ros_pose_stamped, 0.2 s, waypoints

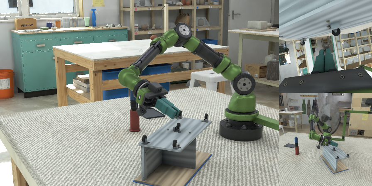R 427 154 195, -28 88 -39, -95 -30 0, 6. Camera 1087 1149 540, -46 -85 -23, -88 48 -2
pose: {position: {x: 0.4268, y: 0.1542, z: 0.1947}, orientation: {x: -0.672, y: 0.492, z: 0.446, w: 0.328}}
gripper: {position: 0.0061}

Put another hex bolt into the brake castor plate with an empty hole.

pose: {position: {x: 0.4078, y: 0.1464, z: 0.2283}, orientation: {x: -0.757, y: 0.477, z: 0.378, w: 0.238}}
gripper: {position: 0.0000}
